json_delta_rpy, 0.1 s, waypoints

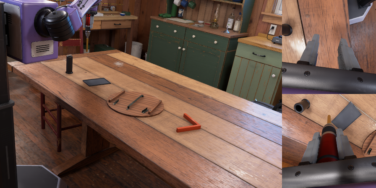R 549 94 325, 0 -1 -100, 56 -83 0, 31. L 370 290 184, -17 -37 -91, -90 43 -1, 40. Base. Camera -664 -1165 639, 77 51 -38, 59 -80 12

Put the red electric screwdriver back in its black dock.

{"right": {"position": {"x": -3.2, "y": 12.2, "z": 1.7}, "rotation": {"roll": 0.5, "pitch": -0.1, "yaw": 0.8}, "grip": 0.00}, "left": {"position": {"x": -7.7, "y": 7.5, "z": 0.6}, "rotation": {"roll": 0.2, "pitch": 0.0, "yaw": 0.8}}, "base": {"forward": 0.2, "left": 0.0, "turn_left": 12.1}}
